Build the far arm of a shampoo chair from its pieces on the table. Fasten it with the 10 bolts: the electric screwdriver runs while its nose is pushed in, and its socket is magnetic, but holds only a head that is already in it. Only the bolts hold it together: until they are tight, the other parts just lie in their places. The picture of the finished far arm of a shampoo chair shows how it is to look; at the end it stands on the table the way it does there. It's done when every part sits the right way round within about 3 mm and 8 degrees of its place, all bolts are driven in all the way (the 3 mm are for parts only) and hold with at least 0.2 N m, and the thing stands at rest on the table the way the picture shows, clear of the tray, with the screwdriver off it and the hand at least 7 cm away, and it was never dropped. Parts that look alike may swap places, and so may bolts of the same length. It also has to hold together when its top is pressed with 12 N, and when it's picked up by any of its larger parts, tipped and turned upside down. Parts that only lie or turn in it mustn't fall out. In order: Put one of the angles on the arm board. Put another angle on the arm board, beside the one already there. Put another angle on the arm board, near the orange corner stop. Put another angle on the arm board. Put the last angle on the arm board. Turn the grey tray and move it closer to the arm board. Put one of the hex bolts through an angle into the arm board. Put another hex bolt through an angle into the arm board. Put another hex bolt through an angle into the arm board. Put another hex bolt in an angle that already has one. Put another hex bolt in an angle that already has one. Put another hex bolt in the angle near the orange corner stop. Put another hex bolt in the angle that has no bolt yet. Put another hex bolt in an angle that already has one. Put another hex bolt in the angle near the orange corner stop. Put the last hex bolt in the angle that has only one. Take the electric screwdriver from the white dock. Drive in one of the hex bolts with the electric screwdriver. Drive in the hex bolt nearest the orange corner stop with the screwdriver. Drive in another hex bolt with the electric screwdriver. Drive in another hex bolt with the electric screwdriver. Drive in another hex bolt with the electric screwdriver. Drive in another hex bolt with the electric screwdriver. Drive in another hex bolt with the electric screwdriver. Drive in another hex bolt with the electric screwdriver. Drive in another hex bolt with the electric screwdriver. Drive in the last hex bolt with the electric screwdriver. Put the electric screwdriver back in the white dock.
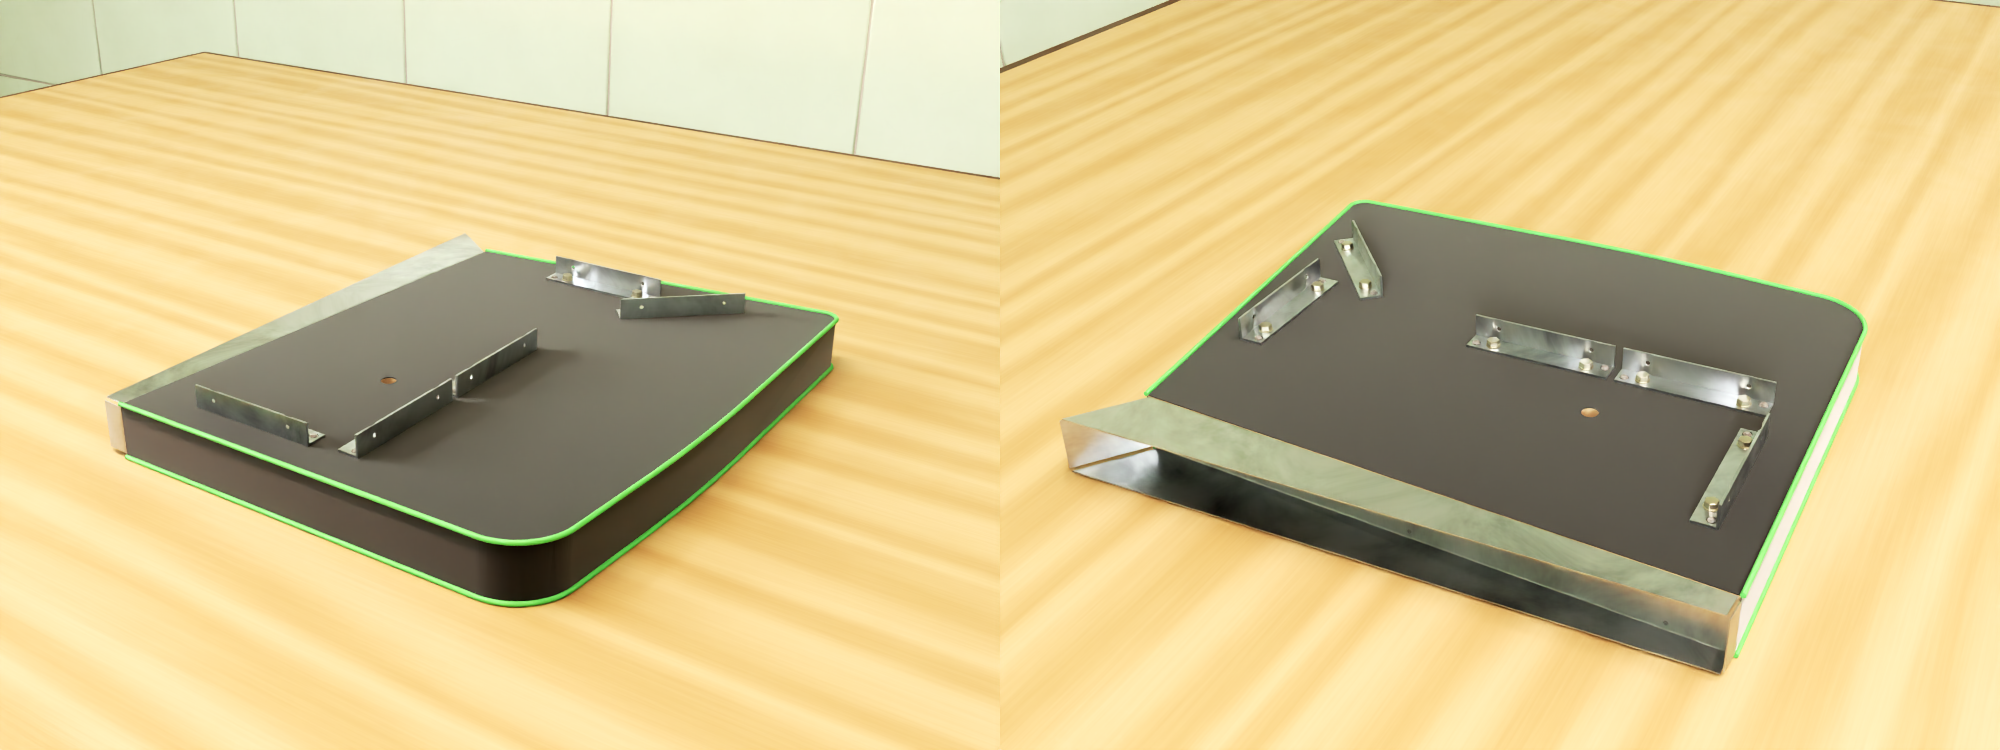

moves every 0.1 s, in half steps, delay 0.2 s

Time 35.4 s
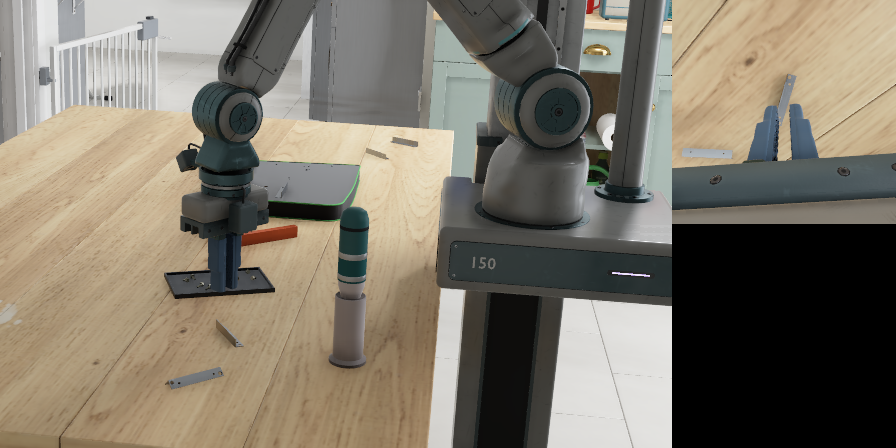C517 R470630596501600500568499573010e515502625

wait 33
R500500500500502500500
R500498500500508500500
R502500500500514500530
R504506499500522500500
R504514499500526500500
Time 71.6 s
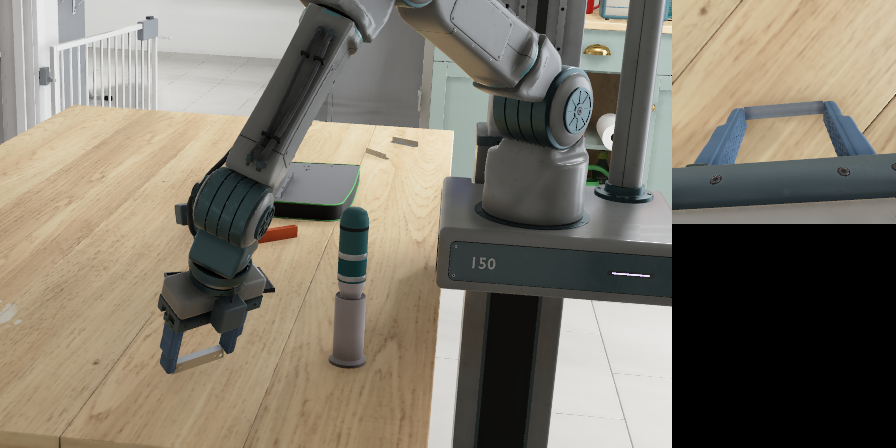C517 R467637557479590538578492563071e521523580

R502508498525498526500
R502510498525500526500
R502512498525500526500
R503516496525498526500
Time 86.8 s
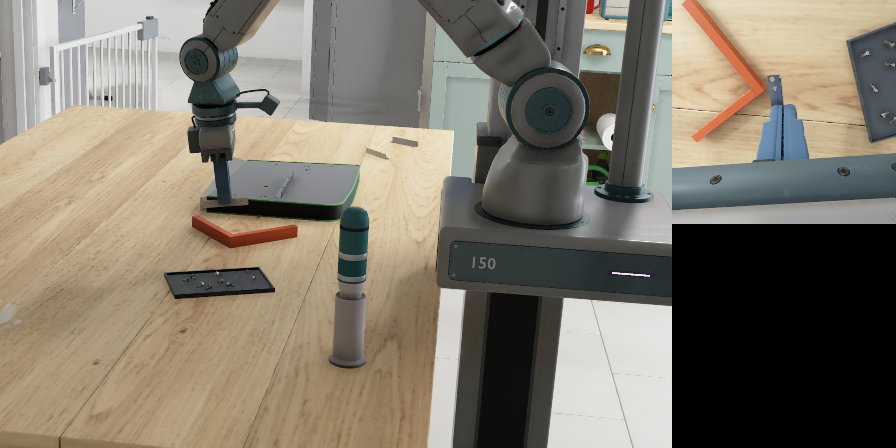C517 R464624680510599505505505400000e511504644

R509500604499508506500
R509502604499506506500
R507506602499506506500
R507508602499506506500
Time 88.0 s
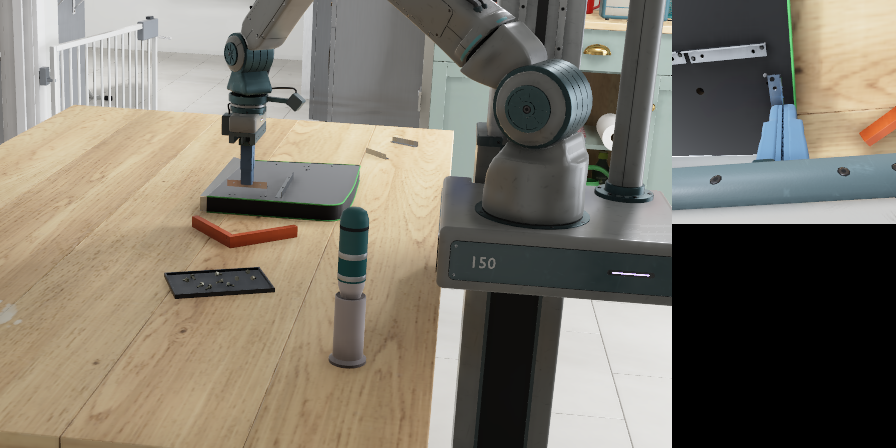C517 R468632735499600499491499400000e511519682

hold
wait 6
R500500502
R499506506
R498512510
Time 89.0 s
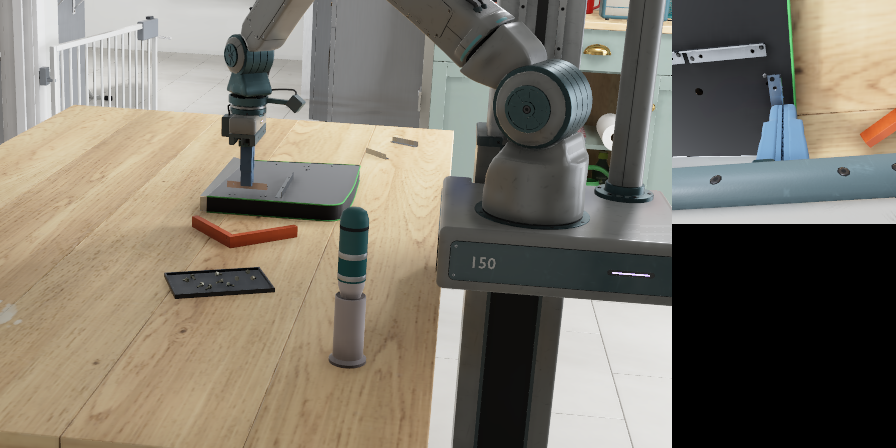C517 R468632735499600500491500400000e510519682

R500514510
R501512506
R500510502
R500508500
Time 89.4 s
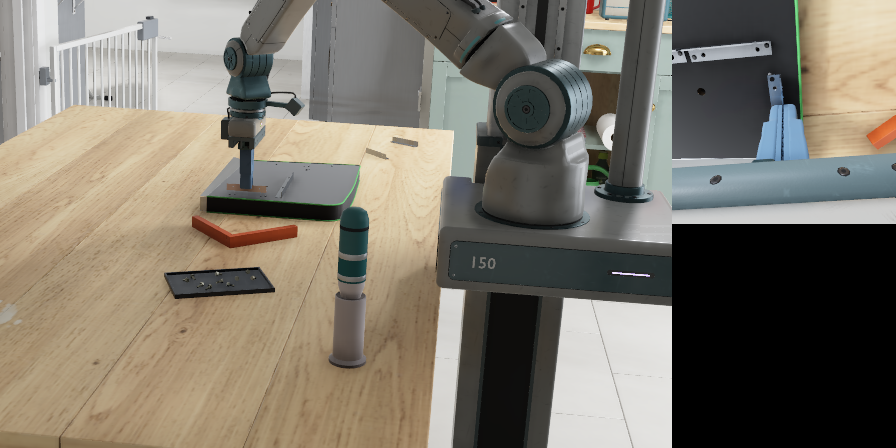C517 R468634736499600500491500400000e510521683

R500506500
R500506500
R500506500
R500508500
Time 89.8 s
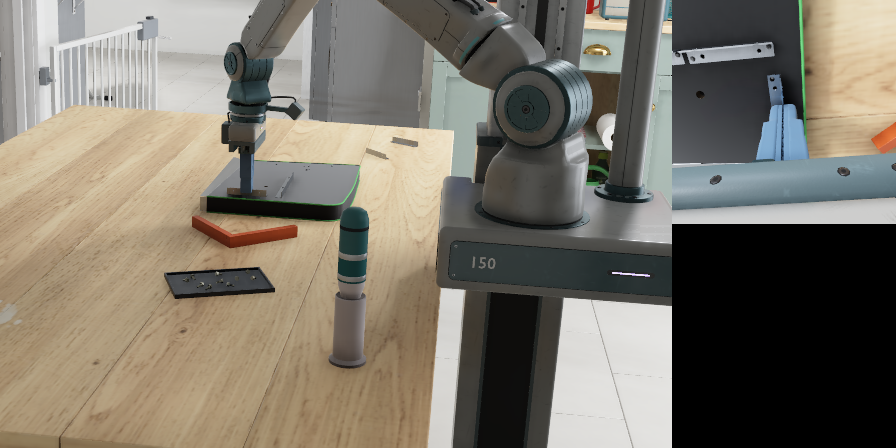C517 R468636737499600500491500400000e509523684

hold
hold
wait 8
R500506500500500500514
R500504500500500500510
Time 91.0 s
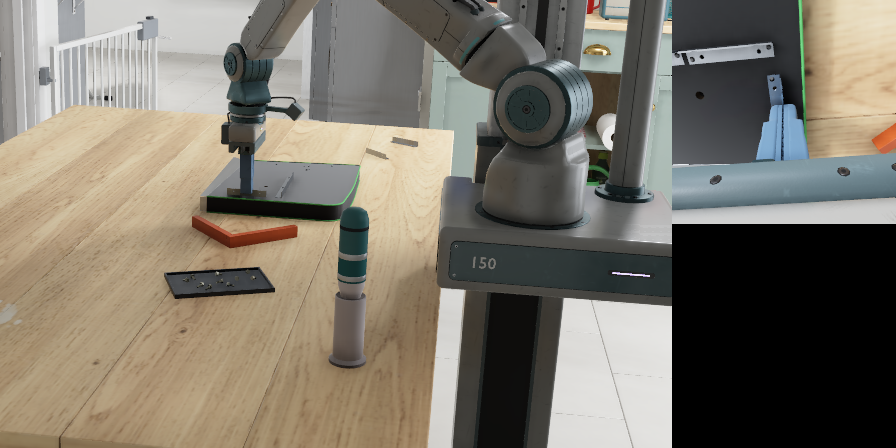C517 R468636737500600500491500400000e509523684

R500502500
R500496500
R500492500
R500484500
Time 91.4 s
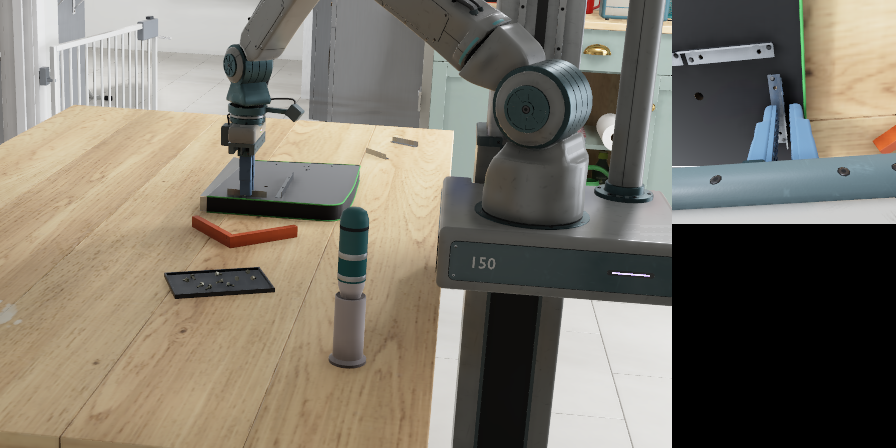C517 R468637737500600500491500400010e509523684

R500476500
R500468500
R500470500
R500484498
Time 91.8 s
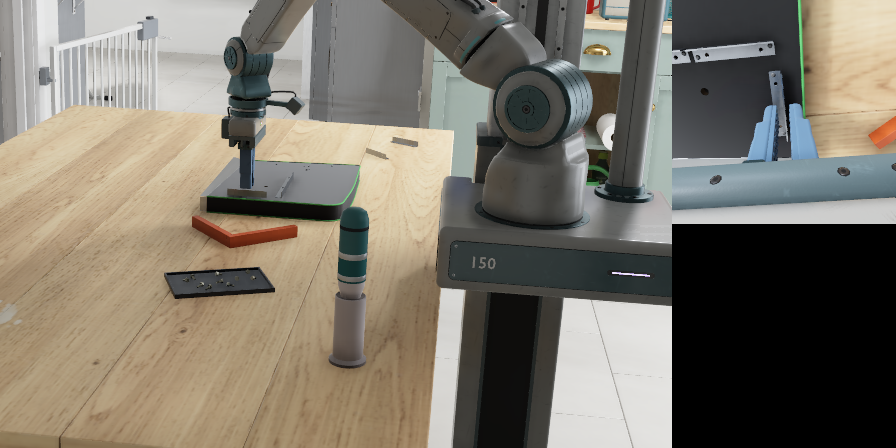C517 R468633737500600500491500400010e510521683

R500496500
hold
hold
hold
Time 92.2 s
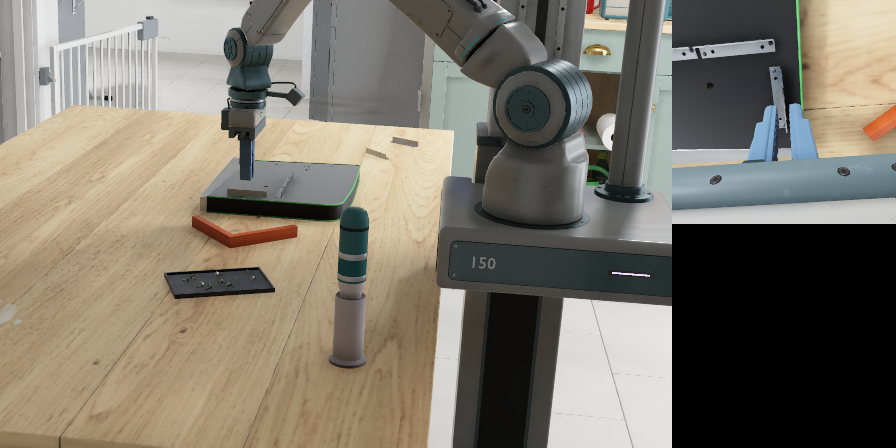C517 R468630737500600500491500400010e511519682

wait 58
R502496498
R509486498500506500500
R519474496500514500500
R540472492500524500500
R562476488500532500530
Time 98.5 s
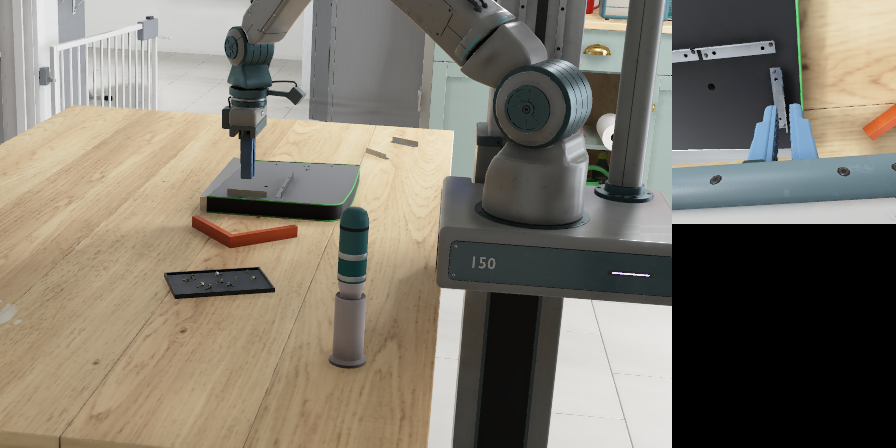C517 R468629737500600500490500400010e511518682

R574480487500534500500
R579484484500534500500
R581490482498534500500
R583494483498534500500
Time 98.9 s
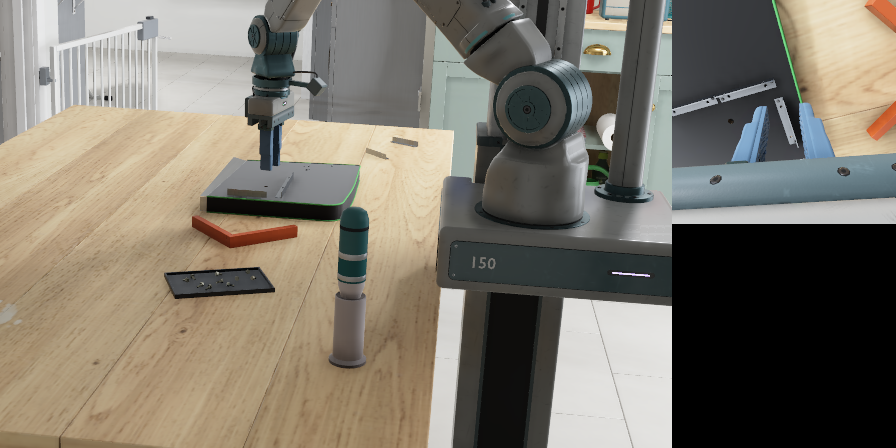C517 R480623735499600500468500405040e517510678

R585500485500534500500
R583504485500534500500
R579510484500534500500
R575516483498534498500
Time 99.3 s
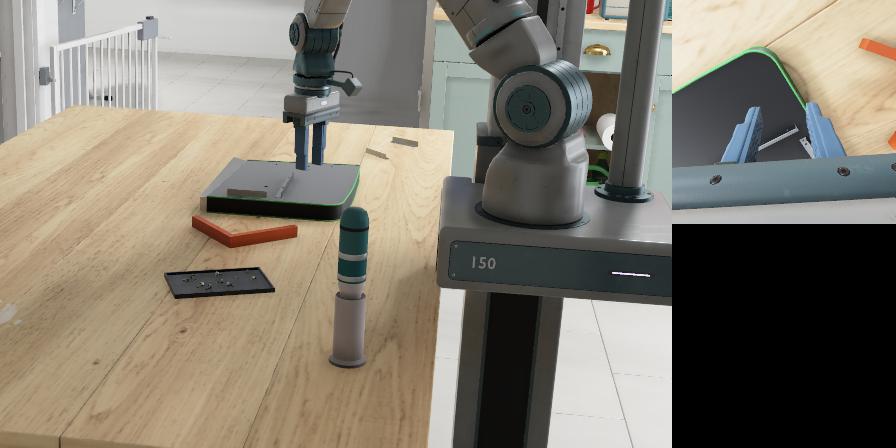C517 R498622731499600500445499416040e524502675

R569526484498534498500
R555532489500532500500
R532528492500520500500
R511518496500508500500
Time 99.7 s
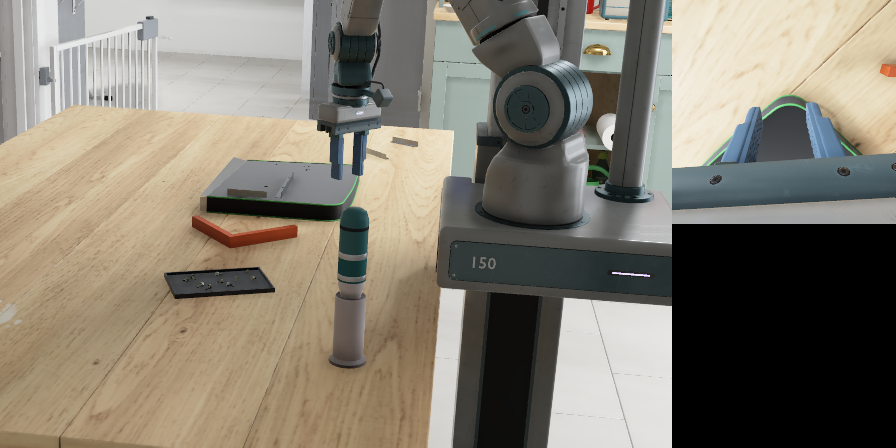C517 R514626727499600500426499433040e529499675

R502508498
hold
hold
hold
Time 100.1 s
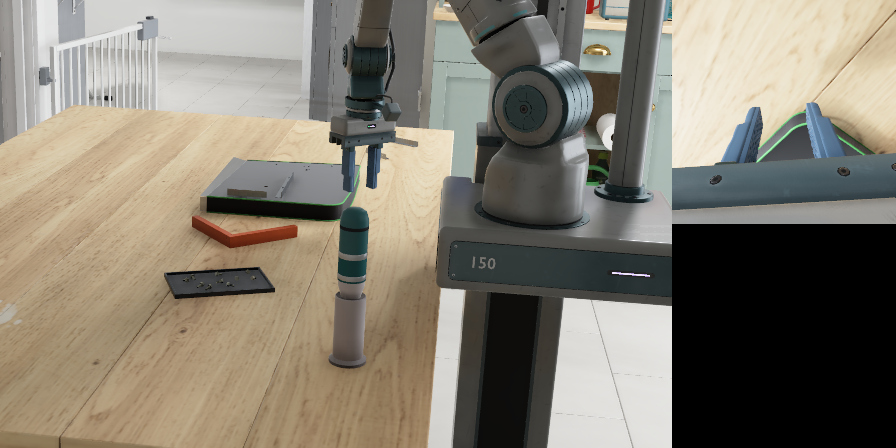C517 R518630726499600500420499440040e529500678

hold
B496500500
B489500500
B481500500
B473500500
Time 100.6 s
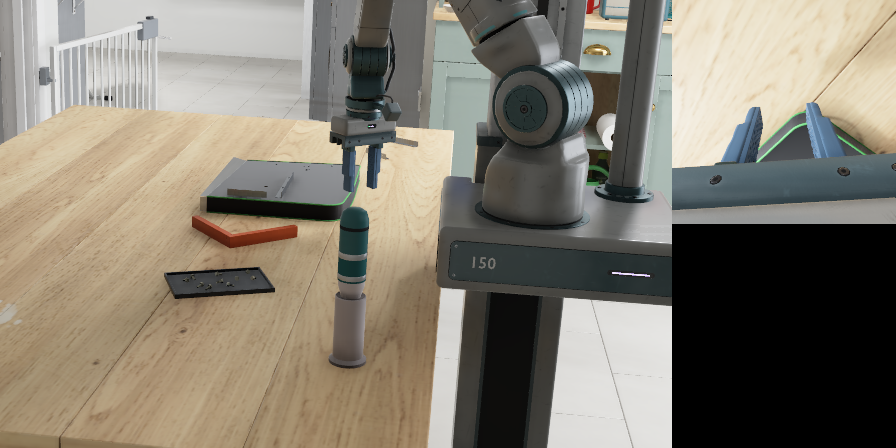C517 R518630726499600500420499440040e529500678

B465500500
B457500500
B451500500
B445500501
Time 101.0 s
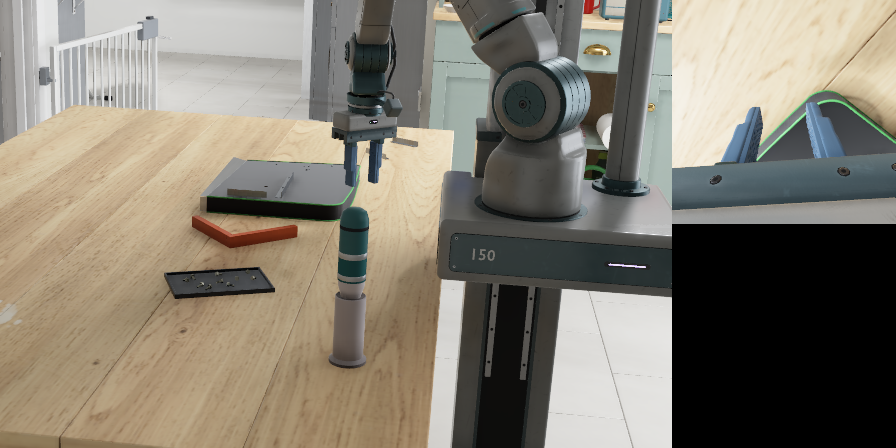C517 R519630737499600500420499440040e530500689

B440500501
B436500501
B433500501
B430500501
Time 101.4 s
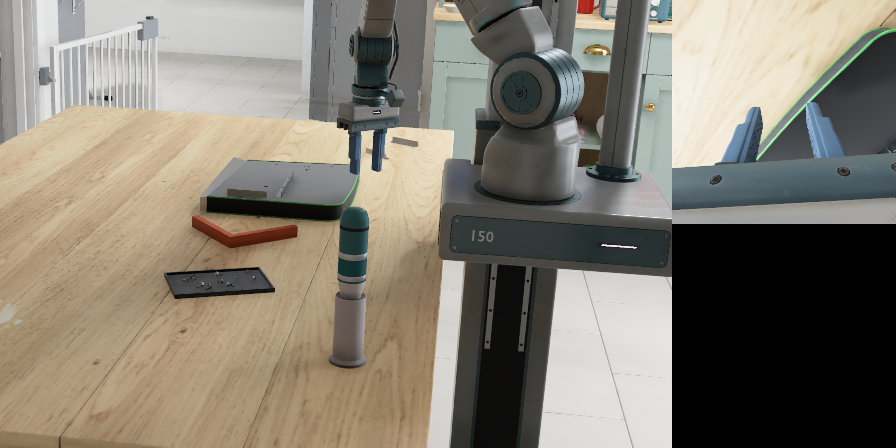C517 R521630757499600500420499440040e532500712

B429500501
B428500500
B429500500
B430500501
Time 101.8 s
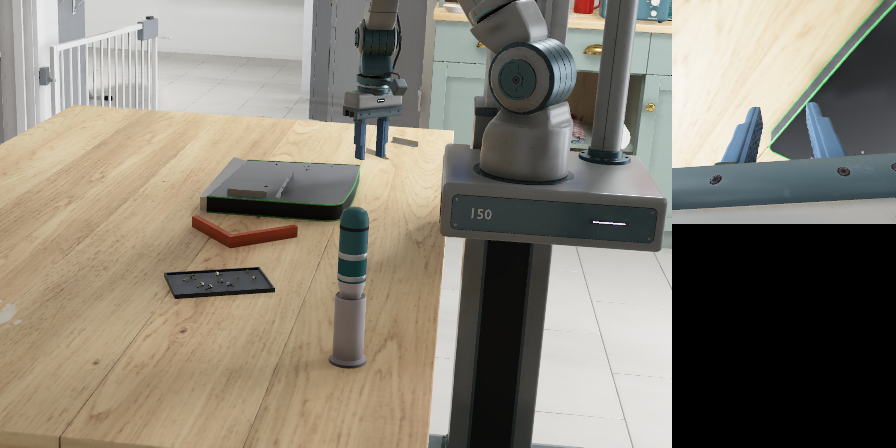C517 R524630790499600500420499440040e535500741

B433500501
B437500501
B441500501
B446500501
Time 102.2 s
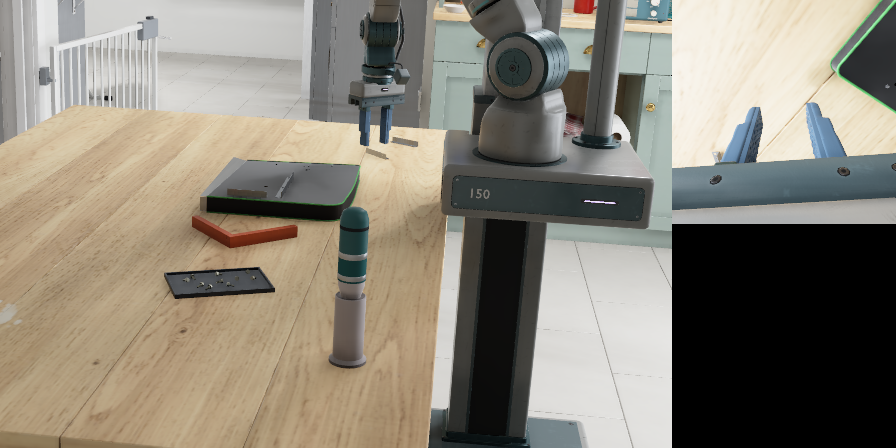C517 R527630816499600500420499440040e538500771

B452500500
B459500500
R500500498 B467500500
B475500500
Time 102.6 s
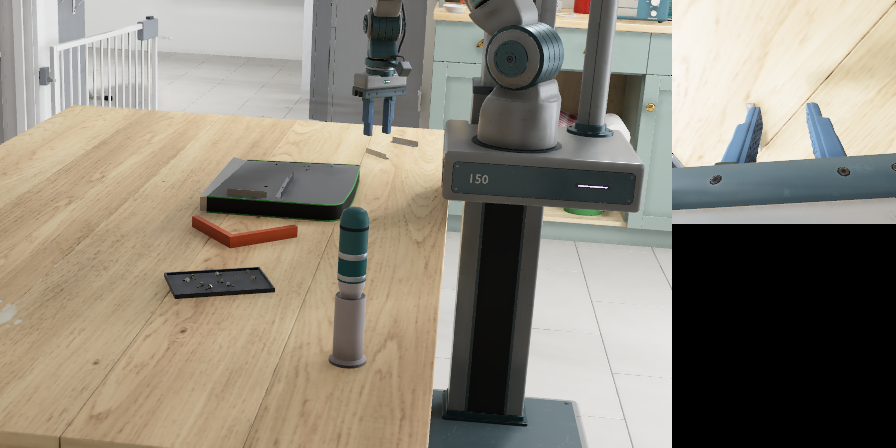C517 R529630843499600500420499440040e540500795

B482500500
B490500500
hold
hold
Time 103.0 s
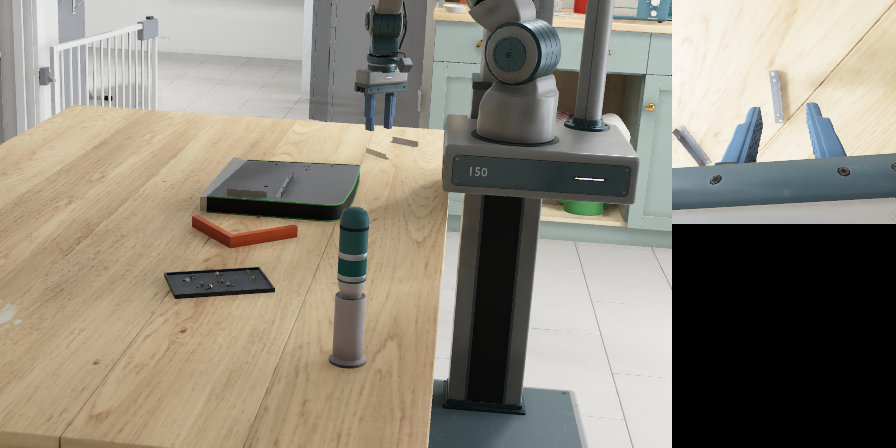C517 R531630855499600500420499440040e541500807

hold
hold
hold
hold
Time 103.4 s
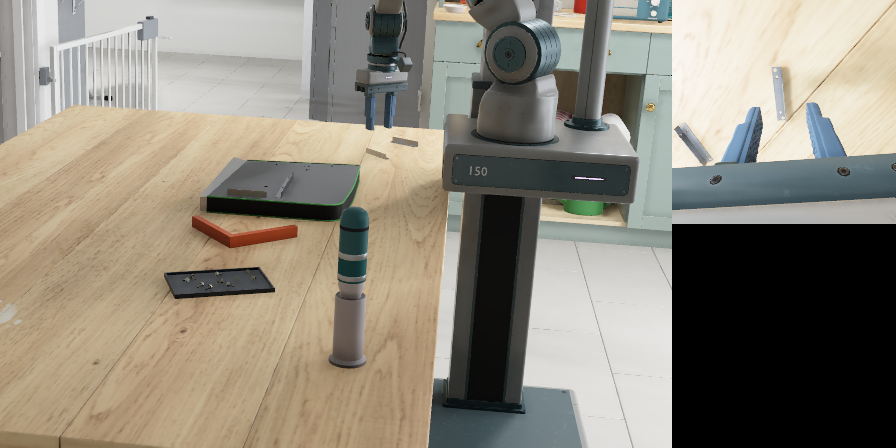C517 R531630855499600500420499440040e541500807

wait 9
R502508500
R505526505500502500500
R507538508
R505532505
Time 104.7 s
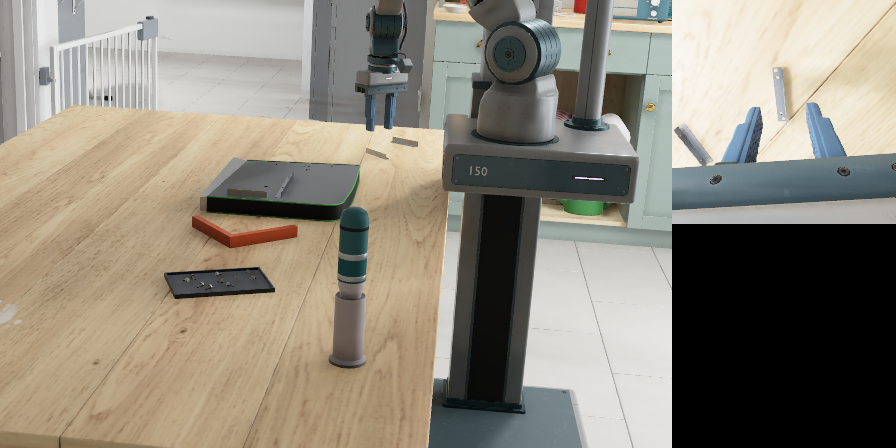C517 R531631856499600500420499440040e541500808

R504520503
R502508500
hold
hold
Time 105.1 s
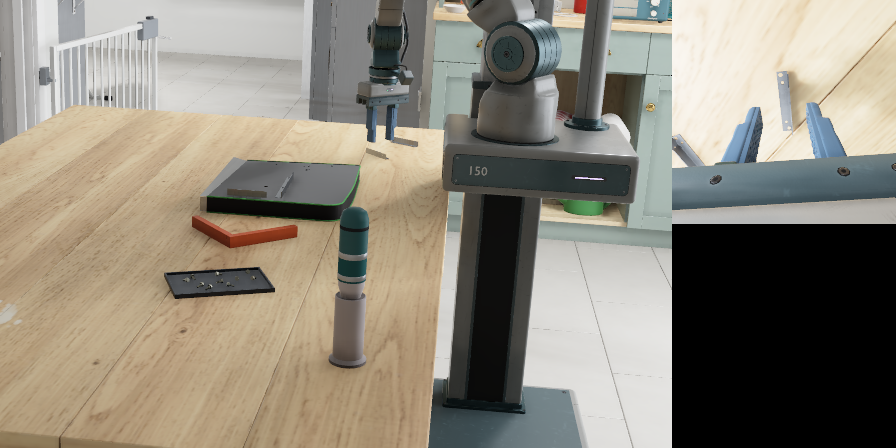C517 R532637857499600500420499440040e540504813

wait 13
R498504500500500500472
R490518500
R484530501500498500500
R488530499
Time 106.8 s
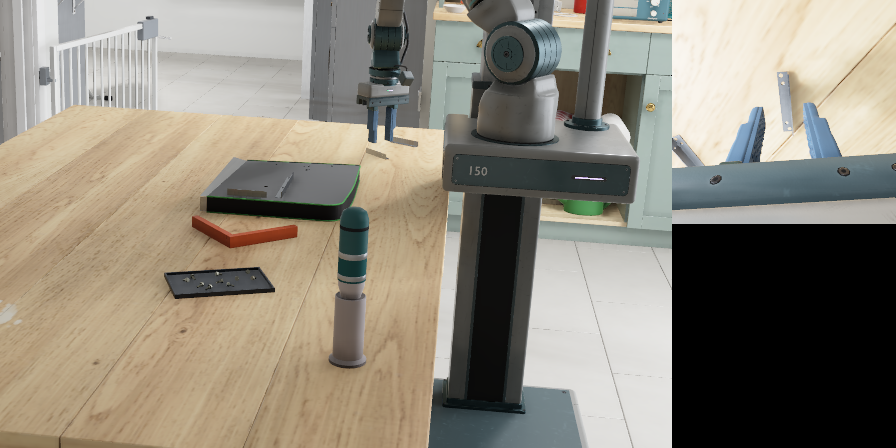C517 R532638857499600500420499440019e540504813

R496524499
R500516500
R500510500500500500488
hold
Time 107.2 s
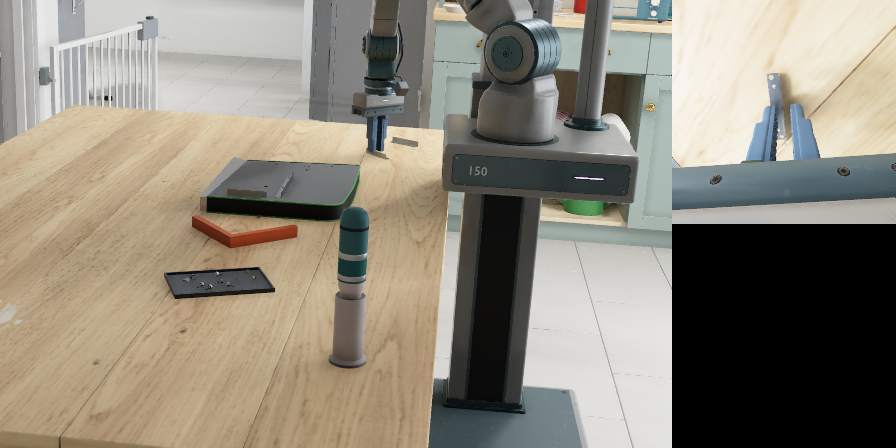C517 R530644857499600500420499440012e537509816

hold
hold
hold
hold
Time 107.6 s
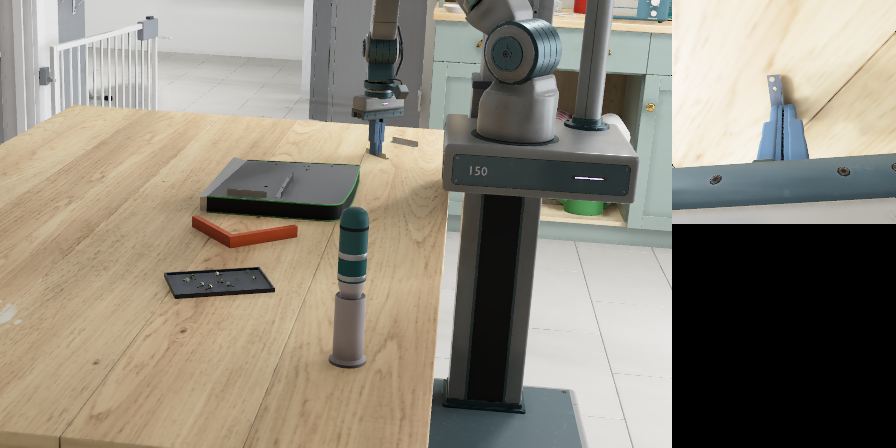C517 R530645857499600500420499440000e537509817

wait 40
R500494498500498500500
R497478493500492500500
R493466484500482500500
R488462471500472500500
R484464460500466500500
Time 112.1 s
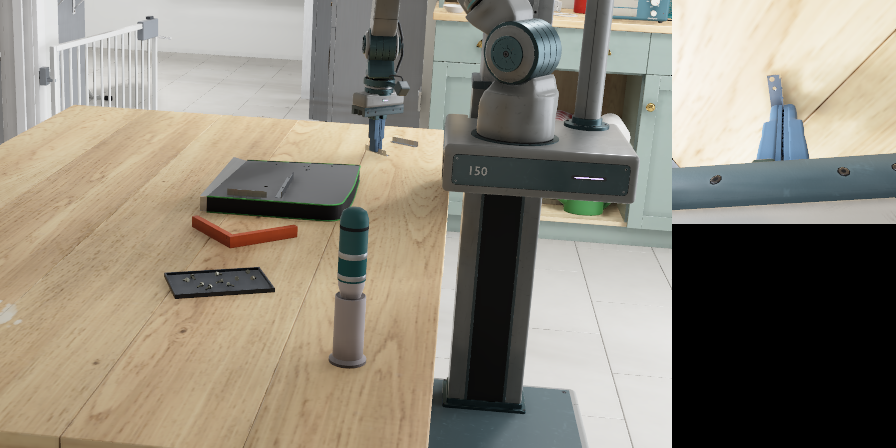C517 R529642856499600500423499436000e538508815

R482466451500464500500
R479468446500464500500
R477472444500464500500
R476476442500464500500
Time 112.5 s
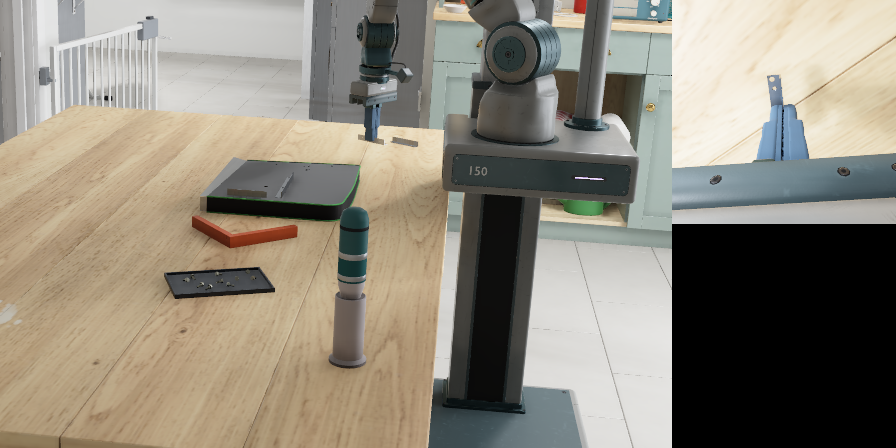C517 R527635848499600500438499421000e540501807

R474480441500464500500
R472482441500464500500
R472484439500464500500
R470486437500464500500
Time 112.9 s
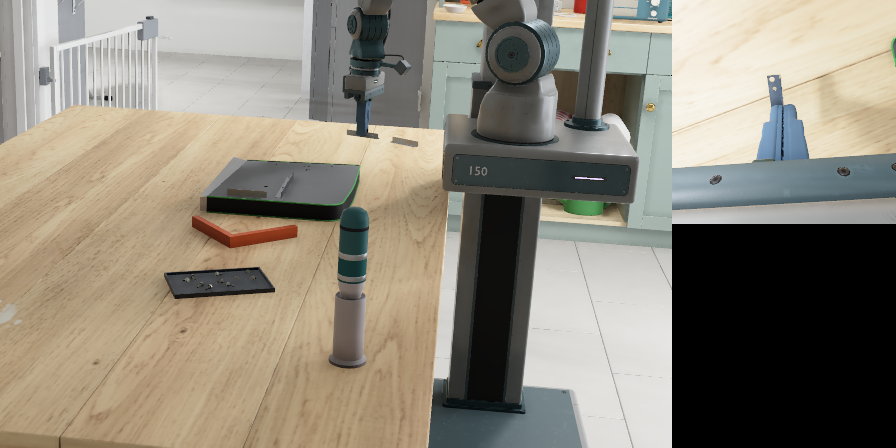C517 R521629835498600500465499406000e543495798

R471486435500464498500
R473488435500464498500
R472490437498464500500
R472494437498464500500
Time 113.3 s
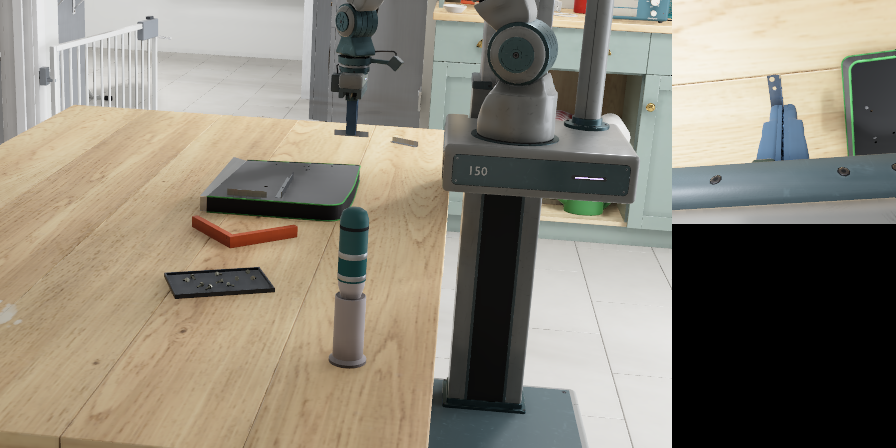C517 R515626821499600500492500400000e543492790

R474498439500464500500
R474500441500464500500
R477502444500464500500
R477506444500464500500
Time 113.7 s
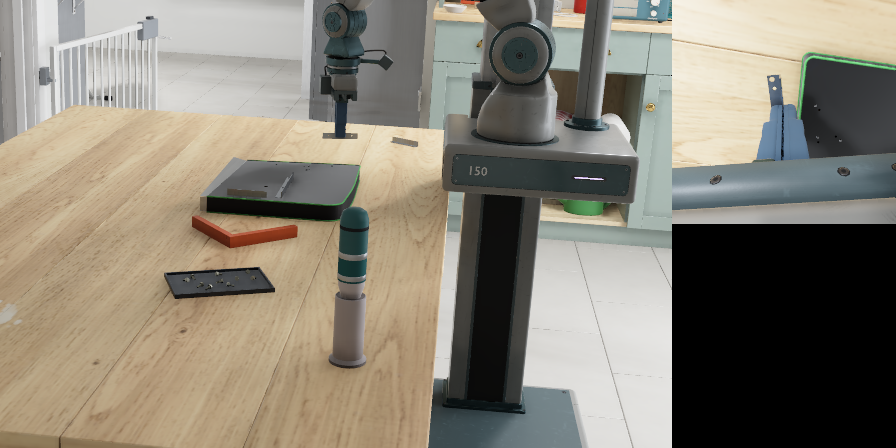C517 R509625808500600500519500402000e544491784

R479510446500464500500
R481516453500464502500
R486526460498464502500
R490530471498470500500
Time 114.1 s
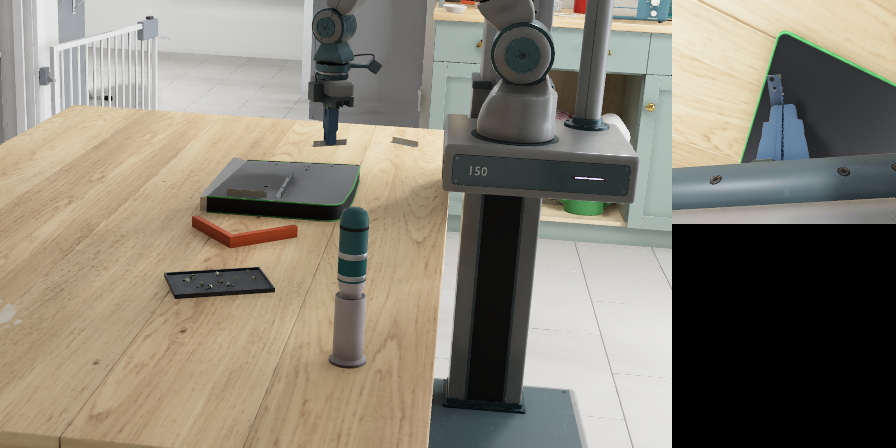C517 R504627797500600500545500411000e542491779

R493526486500484500500
R497516495
R500506500500500500500
hold
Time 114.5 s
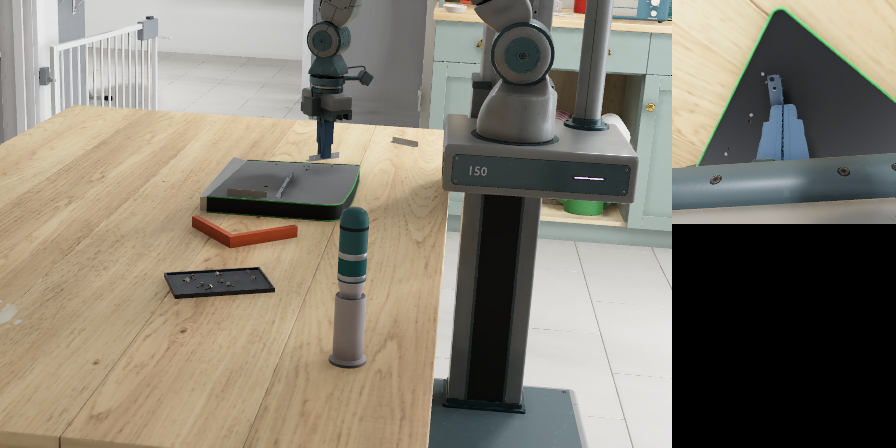C517 R502632792500600499560499420000e537495779

hold
R500500500
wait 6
R497504504
R492510509
R492514511
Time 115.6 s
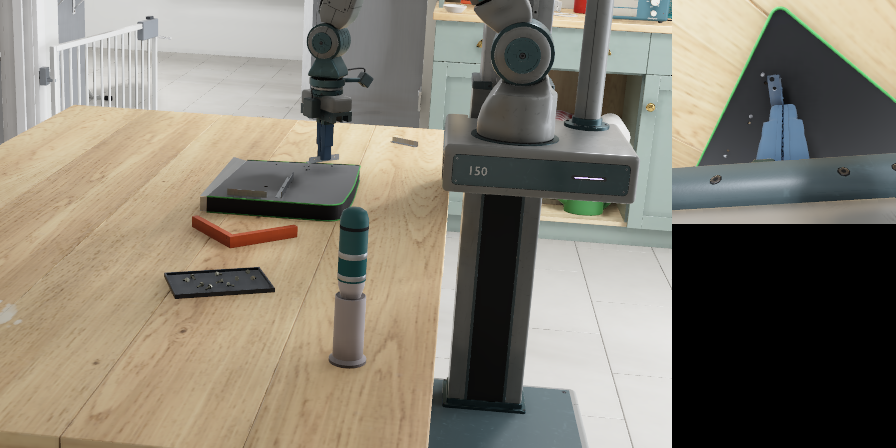C517 R502633792500600499559499420000e536495779

R494514507
R499512504
R500508502
R500506500
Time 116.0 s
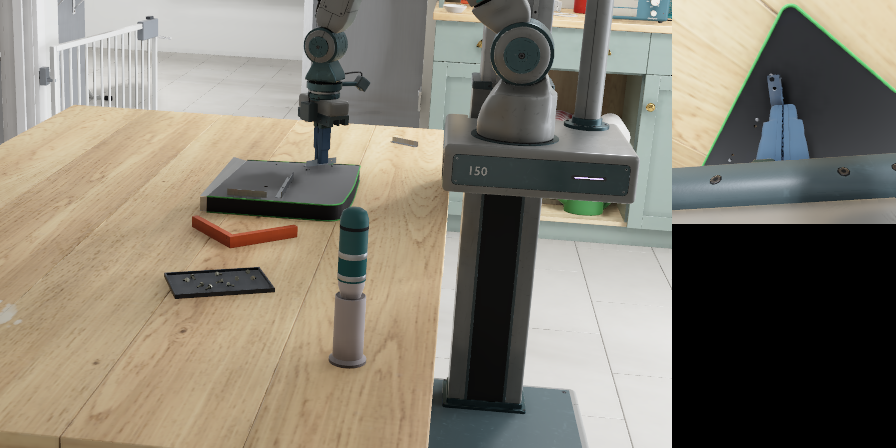C517 R500635794500600499559499420000e533497781

R500506500
R500506500
R500506500
hold
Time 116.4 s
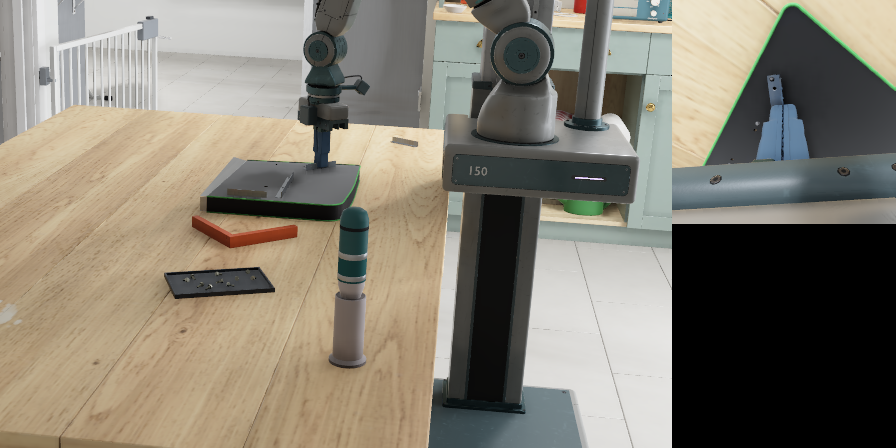C517 R500637794500600499559499420000e532498781

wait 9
R500504500500500500514
R500502500500500500510
R500500500
R500496500
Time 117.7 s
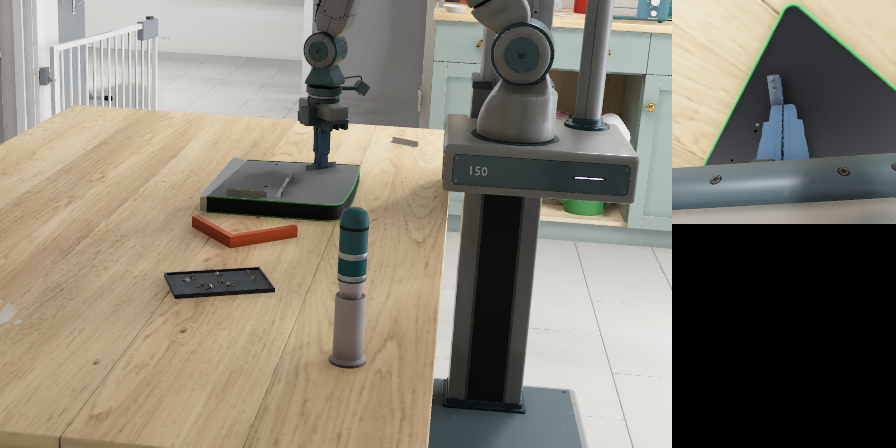C517 R500637794500600499559499420005e532498782

R500492500
R500486500
R500478500
R502470500
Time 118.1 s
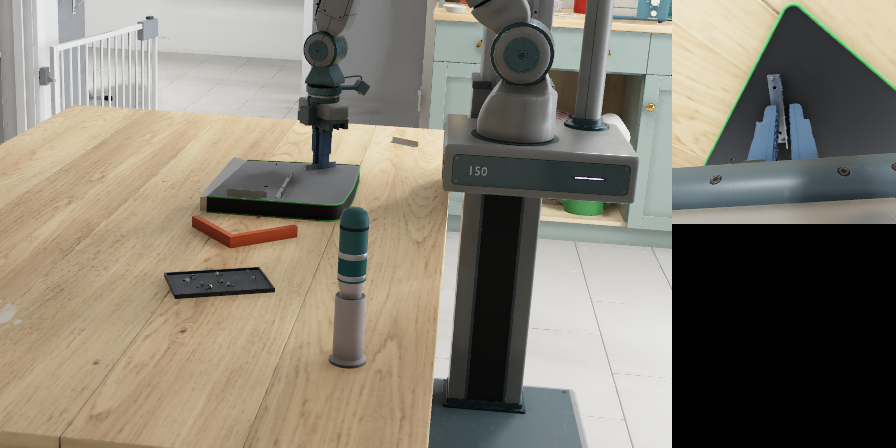C517 R500637794500600499559499420010e532498781

R500470500
R500480498
hold
R500500500
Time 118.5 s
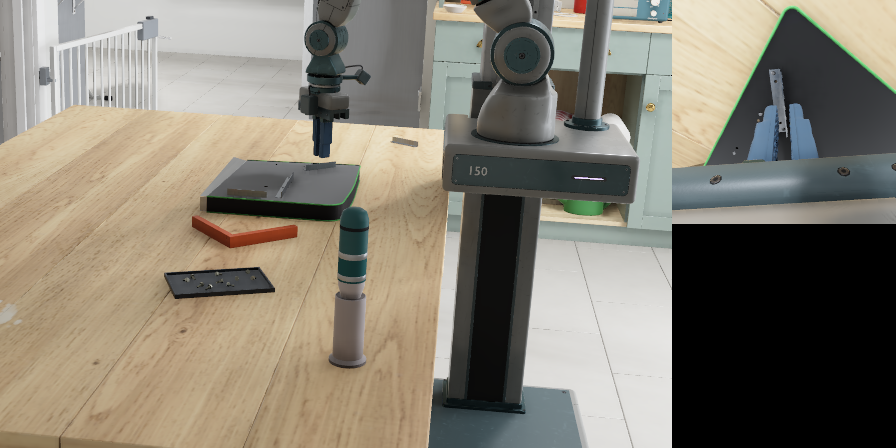C517 R500631794499600499559500420010e537495780

hold
Re500500508
hold
hold
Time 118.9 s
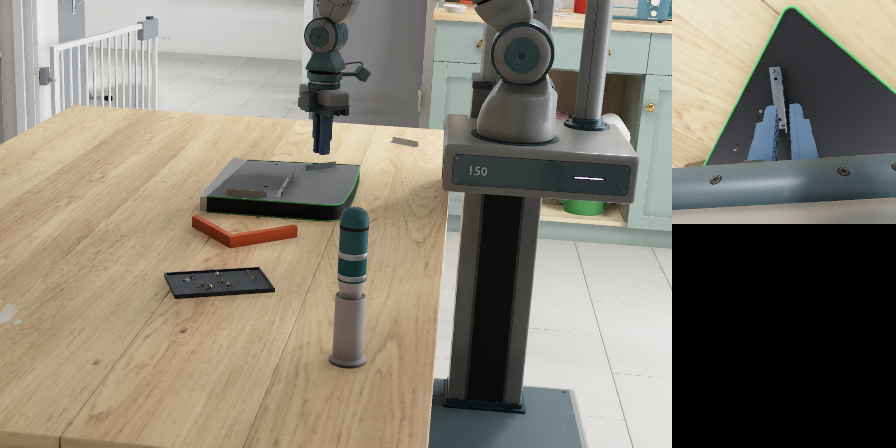C517 R500630794500600499559499420010e537494780

hold
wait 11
R505488507500504500500
R511474517498510500500
R525466538494520499500
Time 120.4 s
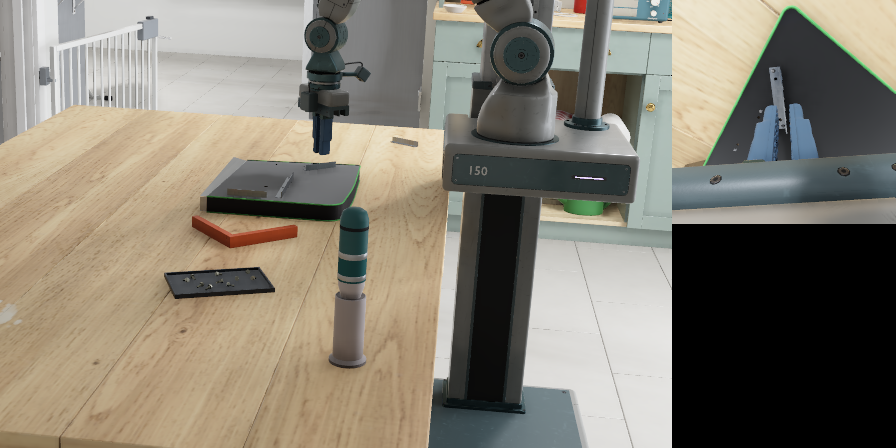C517 R500630794500600499559499420010e537494781

R540468562492530498530
R551474578490534498500
R554482585492534498500
R553488589492532498500
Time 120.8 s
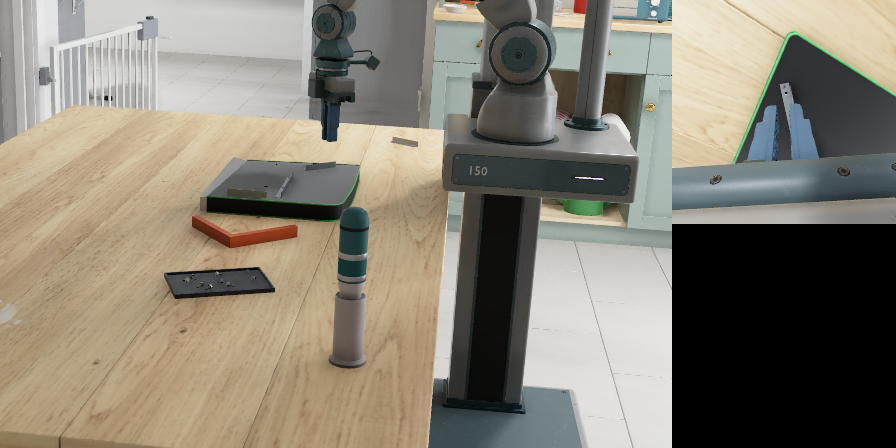C517 R505624802500600496547496412022e545490785

R553492589493532496500
R553494589495532497500
R549498588497532495500
R548502590497532495500
